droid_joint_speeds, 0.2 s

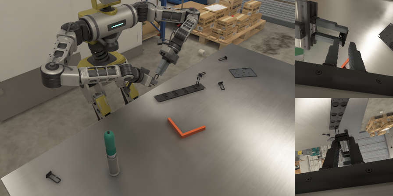R joints 81 49 -96 116 -68 35 139, 382 -12 919, 0 80 -60, -100 0 0, 21. L joints 81 50 -84 117 -75 51 -121, 384 31 952, -1 -71 -70, 1 70 -71, 20. Torso joints 370. Base. Camera 1062 -726 1590, -56 55 -62, 70 71 0

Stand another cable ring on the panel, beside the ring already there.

[0.00, 0.00, 0.00, 0.00, 0.00, 0.00, 0.00, 1.00, -0.06, -0.14, -0.07, -0.04, -0.16, -0.10, 0.09, 0.81, 0.000, 0.000, 0.000, 0.00]
